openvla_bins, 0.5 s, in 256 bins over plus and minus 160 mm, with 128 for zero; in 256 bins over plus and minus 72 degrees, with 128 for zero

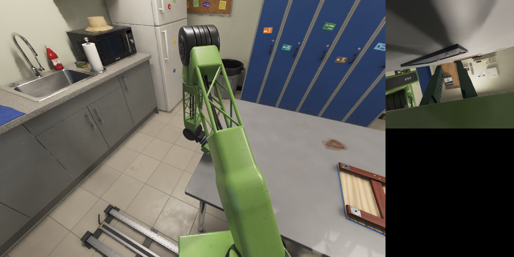R 188 163 887, 78 63 -2, 49 -59 64, 29. Base. Head -5 42. Camera 748, 0 -74 -67

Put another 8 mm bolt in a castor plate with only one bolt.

127 130 130 128 127 127 43 128 128 128 128 128
